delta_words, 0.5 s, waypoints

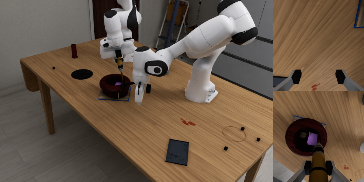R -85 637 1358, 15 99 7, 97 -16 20, 30. L 41 745 1119, 0 100 0, 14 0 99, 71. Camera 859, 1 53 85, 100 -3 0

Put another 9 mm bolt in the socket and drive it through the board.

R left 6 down 1 near 1 tipaway 0 close 30 L tipaway 0
